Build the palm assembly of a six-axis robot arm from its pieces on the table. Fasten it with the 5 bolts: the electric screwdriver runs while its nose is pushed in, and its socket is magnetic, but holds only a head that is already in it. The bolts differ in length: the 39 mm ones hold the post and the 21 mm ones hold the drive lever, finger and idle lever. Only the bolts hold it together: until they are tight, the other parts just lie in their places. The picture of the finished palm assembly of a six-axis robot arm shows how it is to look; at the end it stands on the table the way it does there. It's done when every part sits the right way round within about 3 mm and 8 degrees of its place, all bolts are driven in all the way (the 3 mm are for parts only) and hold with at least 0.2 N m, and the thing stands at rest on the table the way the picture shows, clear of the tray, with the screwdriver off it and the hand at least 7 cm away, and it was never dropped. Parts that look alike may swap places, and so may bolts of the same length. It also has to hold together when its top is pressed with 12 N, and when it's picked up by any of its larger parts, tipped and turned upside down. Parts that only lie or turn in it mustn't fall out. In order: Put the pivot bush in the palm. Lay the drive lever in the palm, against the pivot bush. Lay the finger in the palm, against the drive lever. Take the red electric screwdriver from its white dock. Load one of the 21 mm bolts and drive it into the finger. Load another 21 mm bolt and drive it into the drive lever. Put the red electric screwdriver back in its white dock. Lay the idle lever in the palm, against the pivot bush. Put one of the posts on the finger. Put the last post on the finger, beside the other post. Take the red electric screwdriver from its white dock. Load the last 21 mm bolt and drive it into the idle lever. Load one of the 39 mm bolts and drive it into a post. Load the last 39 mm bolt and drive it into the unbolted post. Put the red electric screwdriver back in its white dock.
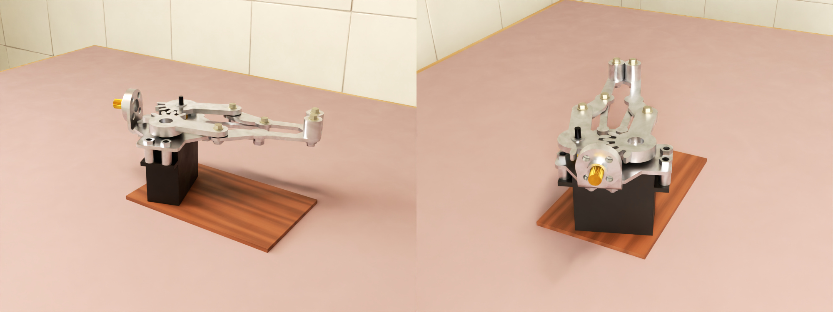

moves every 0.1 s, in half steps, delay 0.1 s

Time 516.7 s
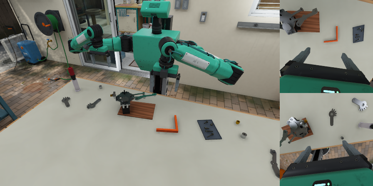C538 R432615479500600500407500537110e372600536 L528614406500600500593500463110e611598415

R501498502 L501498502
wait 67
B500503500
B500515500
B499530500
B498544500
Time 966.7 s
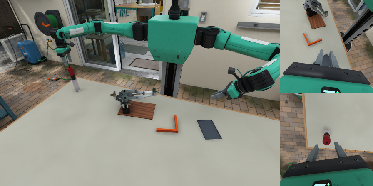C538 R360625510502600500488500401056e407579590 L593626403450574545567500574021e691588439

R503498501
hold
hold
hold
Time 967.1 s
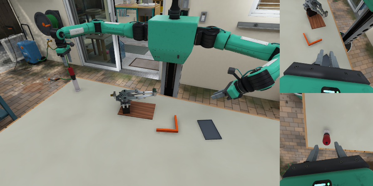C538 R360625510502600500488500401056e407579590 L593626403450574545567500574021e691588439

hold
hold
hold
hold
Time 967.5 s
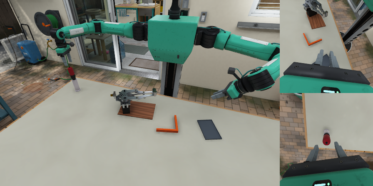C538 R360625510502600500488500401056e407579590 L593626403450574545567500574021e691588439

done
